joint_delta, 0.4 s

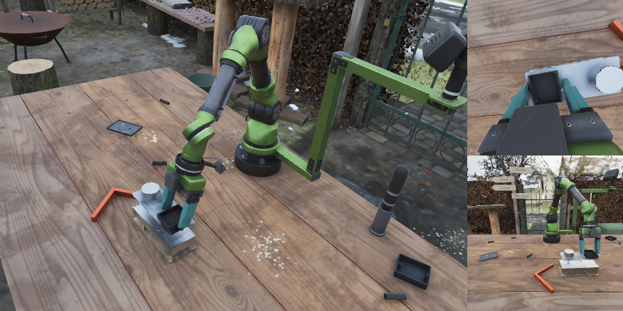R joints -21 22 5 105 -25 42 21, 435 176 118, 31 2 -95, 6 -100 -1, 69. Camera 760 763 756, -53 -63 -56, -79 60 7

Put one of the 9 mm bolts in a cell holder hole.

R506478503494498524478500
